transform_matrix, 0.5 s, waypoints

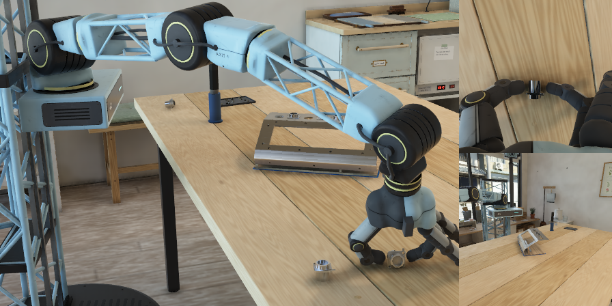R 741 -582 10, 7 33 -94, 100 -6 5, 37, tips 0 -31 158, 30 125 157, 0 29 160, -30 122 160. Camera 409 -1680 579, 3 95 -31, 100 -4 -3
matrix: 0.037 0.997 0.070 0.741 0.942 -0.058 0.329 -0.582 0.332 0.054 -0.942 0.010; gripper: 0.037; thumb: 0.000 -0.031 0.158; index: 0.030 0.125 0.157; middle: 0.000 0.029 0.160; ring: -0.030 0.122 0.160

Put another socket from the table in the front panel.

matrix: 0.036 0.997 0.070 0.741 0.942 -0.057 0.329 -0.582 0.332 0.054 -0.942 0.006; thumb: 0.000 -0.031 0.157; middle: 0.000 0.030 0.160; ring: -0.030 0.125 0.156
